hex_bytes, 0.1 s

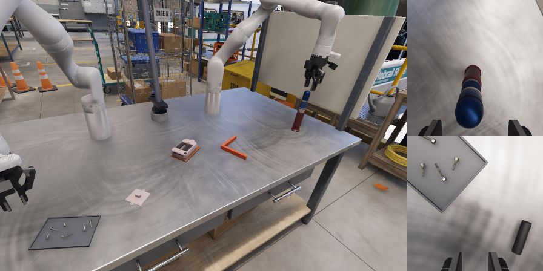R -485 461 384, -2 100 -2, -66 -2 -75, 26. L 559 289 1027, 0 100 0, 3 0 -100, 63. Camera 554, 3 52 86, 100 -6 0

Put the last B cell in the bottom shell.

7FD8E88298137F88B1B17800800800800800800448
